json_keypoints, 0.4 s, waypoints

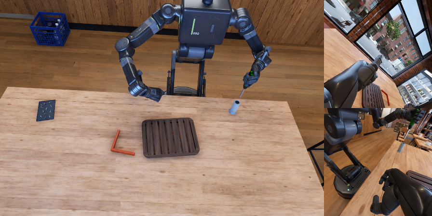R 383 -276 825, -38 -5 -92, -12 99 0, 21, tips 17 22 107, 17 72 108, 6 43 74, -10 40 66, -21 39 59. L 420 176 1072, 25 -97 0, -97 -25 0, 0, tips 66 -94 79, 22 -46 79, 5 -44 79, -12 -43 78, -29 -54 81. Base. Camera 1283 -264 1881, -61 3 -79, -3 100 6
{"right": {"points": [428.9, -270.8, 935.4, 385.3, -296.6, 824.8, 380.2, -256.1, 824.9], "thumb": [16.8, 22.0, 106.9], "index": [16.6, 72.1, 107.7], "middle": [6.2, 43.5, 74.1], "ring": [-9.9, 40.2, 65.8], "little": [-21.2, 39.0, 59.2]}, "left": {"points": [389.9, 291.9, 1071.7, 410.6, 173.3, 1071.8, 430.0, 178.4, 1071.8], "thumb": [65.5, -94.4, 79.2], "index": [22.0, -45.8, 79.2], "middle": [4.8, -44.2, 78.9], "ring": [-11.6, -42.6, 78.1], "little": [-29.3, -53.7, 80.7]}, "base": [0.0, 0.0, 0.000]}

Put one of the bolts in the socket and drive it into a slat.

{"right": {"points": [428.6, -270.5, 935.5, 385.2, -296.6, 824.9, 379.7, -256.3, 825.0], "thumb": [16.9, 22.2, 106.9], "index": [16.3, 72.8, 107.7], "middle": [6.2, 43.5, 74.2], "ring": [-9.9, 40.3, 65.3], "little": [-21.1, 39.0, 59.3]}, "left": {"points": [389.5, 291.9, 1072.7, 410.6, 173.3, 1072.1, 429.9, 178.4, 1072.1], "thumb": [64.0, -95.2, 79.3], "index": [22.0, -45.6, 74.0], "middle": [4.9, -44.6, 74.2], "ring": [-11.6, -41.6, 74.1], "little": [-29.4, -52.4, 79.5]}, "base": [0.2, 0.1, 0.000]}
